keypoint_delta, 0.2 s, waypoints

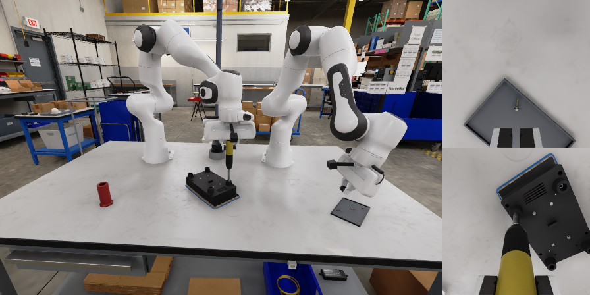R 34 272 766, 0 100 0, -99 0 -11, 30. L 449 388 640, -36 93 3, 7 -1 100, 6. Camera 487, 0 34 94, 100 -1 0

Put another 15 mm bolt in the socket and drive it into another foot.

R499506501471500496529500502 L515521506547513502547513493
